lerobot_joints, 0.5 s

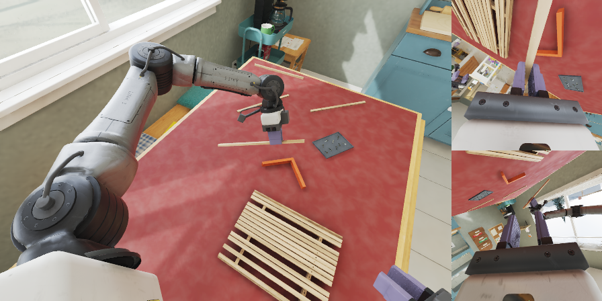R joints 74 46 -85 108 122 -36 -37, 490 -58 224, 0 89 -46, -96 12 23, 30. L joints 92 65 -106 91 -57 64 -31, 523 365 176, 1 -53 -85, 71 60 -37, 11. Torso joints 384. Base. Head 64 54. Camera 192 66 684, 25 53 -81, 90 -43 0
{"right_j1.pos": 74.1, "right_j2.pos": 46.3, "right_j3.pos": -85.1, "right_j4.pos": 108.4, "right_j5.pos": 122.1, "right_j6.pos": -36.4, "right_j7.pos": -36.9, "right_grip.pos": 32, "left_j1.pos": 92.5, "left_j2.pos": 65.5, "left_j3.pos": -106.3, "left_j4.pos": 90.8, "left_j5.pos": -57.2, "left_j6.pos": 64.5, "left_j7.pos": -31.3, "left_grip.pos": 11, "t1.pos": 384.3, "forward.pos": 0.0, "left.pos": 0.0, "turn_left.pos": 0.0, "pan.pos": 64.3, "tilt.pos": 54.0}

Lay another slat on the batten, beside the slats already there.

{"right_j1.pos": 65.1, "right_j2.pos": 44.9, "right_j3.pos": -75.5, "right_j4.pos": 106.7, "right_j5.pos": 132.5, "right_j6.pos": -34.8, "right_j7.pos": -44.9, "right_grip.pos": 32, "left_j1.pos": 89.5, "left_j2.pos": 60.7, "left_j3.pos": -97.7, "left_j4.pos": 95.4, "left_j5.pos": -43.2, "left_j6.pos": 58.2, "left_j7.pos": -34.6, "left_grip.pos": 0, "t1.pos": 386.5, "forward.pos": 0.0, "left.pos": 0.0, "turn_left.pos": 0.0, "pan.pos": 64.1, "tilt.pos": 54.0}
